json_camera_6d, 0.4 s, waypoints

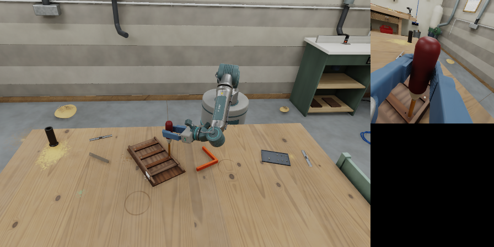R -83 25 1194, -88 -14 45, 46 -49 74, 32. Base. Camera 1654, 3 -82 -56
{"arm": {"position": [-0.083, 0.025, 1.194], "rotation": [-0.119, -0.860, -0.496, 0.458, -0.491, 0.741], "gripper": 0.032}, "base": [0.000, 0.000, 0.000]}

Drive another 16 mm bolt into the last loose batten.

{"arm": {"position": [-0.084, 0.027, 1.195], "rotation": [-0.119, -0.861, -0.494, 0.458, -0.489, 0.742], "gripper": 0.022}, "base": [0.000, 0.000, 0.000]}
